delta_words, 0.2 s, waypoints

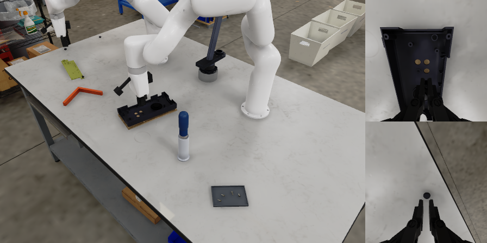R -695 766 1584, 0 100 0, -27 0 96, 11. L -178 747 990, 1 100 -1, -54 1 84, 5. Camera 818, 0 66 75, 100 0 0

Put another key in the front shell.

R right 0 L left 1 down 13 away 1 tipaway 0 close 2
